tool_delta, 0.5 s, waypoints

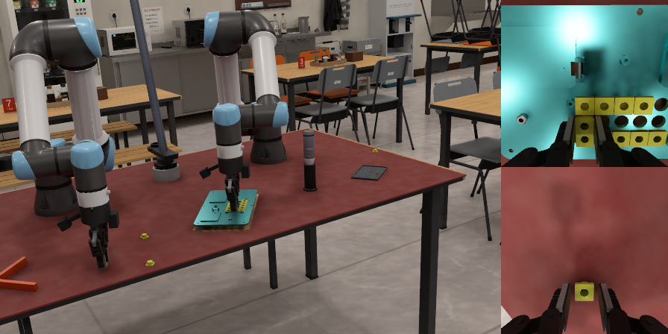R -424 635 1332, -1 100 0, -8 0 100, 29. L -89 616 1615, 1 100 0, 11 0 99, 19. Camera 1427, -2 30 95, 100 6 0

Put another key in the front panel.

R500500498500500500484 L499500498500500500499
